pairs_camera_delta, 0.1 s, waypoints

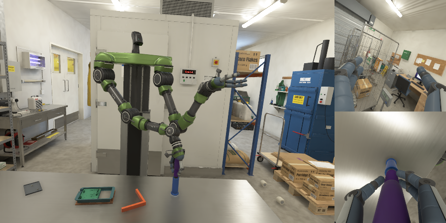R 56 357 1074, -6 98 17, -52 -17 84, 26, tips 0 -21 146, 12 21 147, -12 22 147. L 367 -162 904, 80 -8 -59, -60 -16 -79, 118, tips 0 68 145, 12 -67 146, -12 -67 147. Base. Camera 1433, 6 -98 -17

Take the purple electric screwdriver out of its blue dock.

R: position x=+1 y=+0 z=+1 rotation rx=+0.4 ry=+0.3 rz=-0.5 grip=-17 thumb thumb_x=+0 thumb_y=+9 thumb_z=-2 index index_x=+0 index_y=-5 index_z=-2 middle middle_x=+0 middle_y=-4 middle_z=-1 | L: position x=+0 y=+1 z=-1 rotation rx=+0.0 ry=+0.3 rz=+0.1 grip=-1 thumb thumb_x=+0 thumb_y=+0 thumb_z=+0 index index_x=+0 index_y=+2 index_z=+0 middle middle_x=+0 middle_y=+2 middle_z=+0 | base forward=+0 left=+0 turn_left=+0.0
